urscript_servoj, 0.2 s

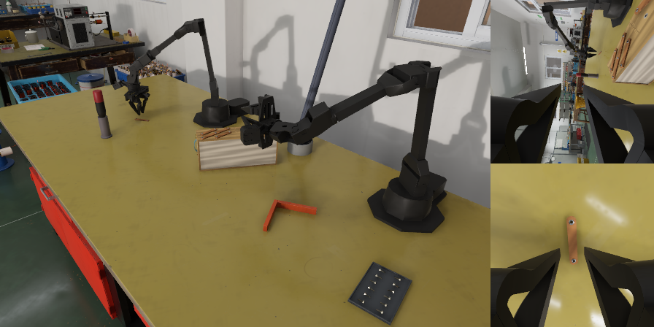R joints -39 8 116 1 55 17, 335 -691 42, 2 0 -100, 83 55 2, 28. L joints 37 7 112 110 57 -34, 349 52 266, 2 -100 -2, -2 2 -100, 26. Camera 1002 781 664, -58 -64 -50, -74 67 1
servoj([-0.6854, 0.1473, 2.0272, 0.0150, 0.9534, 0.2911]) # right
rq_move(146) # right
servoj([0.6449, 0.1245, 1.9630, 1.9174, 0.9963, -0.5923]) # left
rq_move(155) # left

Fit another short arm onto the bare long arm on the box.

servoj([-0.6854, 0.1626, 2.0331, 0.0160, 0.9361, 0.2970]) # right
rq_move(147) # right
